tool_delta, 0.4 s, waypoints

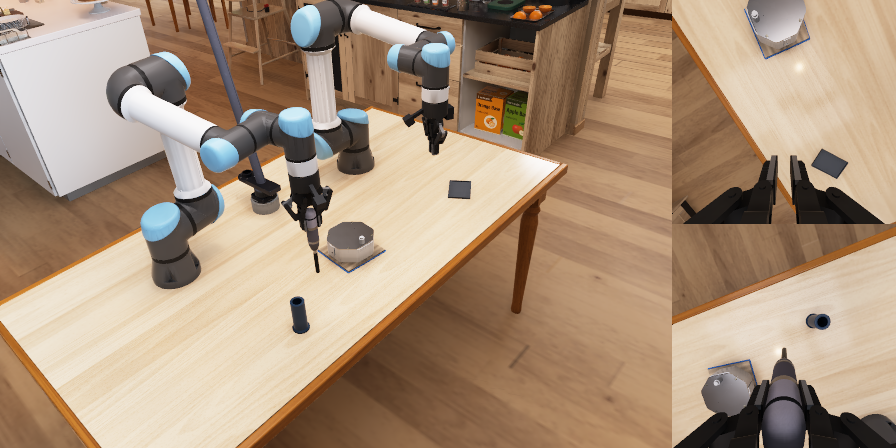R -127 809 1170, 2 100 0, -90 2 -44, 31. L 234 792 1497, 0 100 -1, -28 1 96, 13. Camera 1093, -4 58 82, 100 8 0

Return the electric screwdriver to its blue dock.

R559582507499500500490 L500500500500500500500
